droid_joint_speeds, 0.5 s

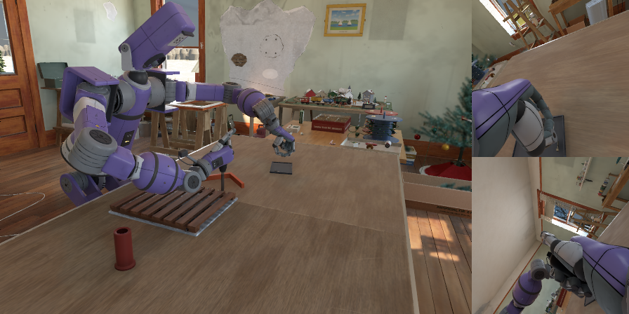R joints 102 46 -105 103 54 48 108, 456 20 964, -39 86 34, 92 36 15, 0, tips 67 95 80, 21 35 77, 5 29 63, -11 27 58. L joints 118 56 -93 98 52 -80 87, 592 311 838, -5 -3 -100, -78 -63 6, 0, tips 17 -40 106, 19 -52 108, 7 -45 63, -10 -43 56. Torso joints 329. Base. Camera 970 -969 1237, -40 87 -29, 90 43 2

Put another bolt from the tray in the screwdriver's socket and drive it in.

[0.03, -0.01, -0.04, -0.01, 0.03, 0.03, -0.01, 1.00, 0.000, 0.000, 0.000, 0.000, 0.000, 0.000, 0.000, 0.000, 0.000, 0.000, 0.000, 0.000, 0.11, 0.16, -0.09, 0.10, 0.15, 0.44, -0.69, 1.00, 0.000, 0.000, 0.000, 0.000, 0.000, 0.000, 0.000, 0.000, 0.000, 0.000, 0.000, 0.000, -0.003, 0.000, 0.000, 0.000]
